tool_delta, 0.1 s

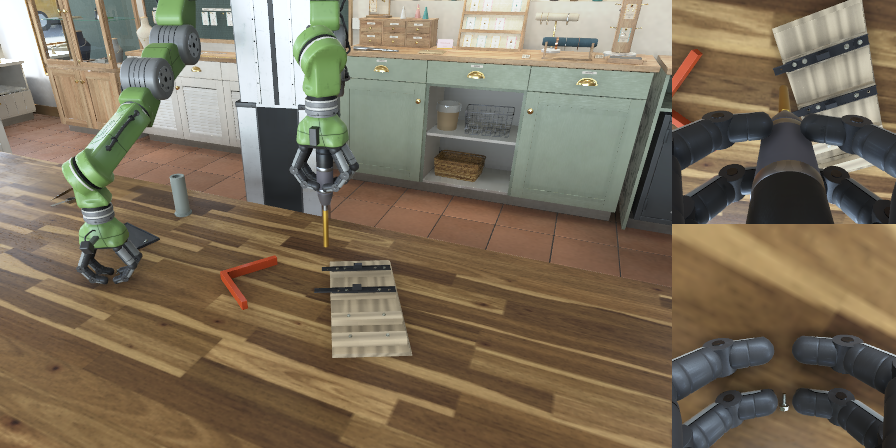R -502 592 895, 0 100 -3, -100 -1 -7, 10, tips 18 -13 131, 18 13 131, -18 13 130, -18 -12 130. L -28 370 872, 1 100 0, 95 -1 -32, 15, tips 18 17 130, 18 -15 131, -18 -9 129, -18 11 130. Base. Camera 589, -1 46 89, 100 1 0

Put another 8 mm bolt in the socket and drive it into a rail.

R499499503500500500501t500501500i500500500m500500500r500500501 L500500499500500500485t500494496i499512493m499505497r499494496 B500500500
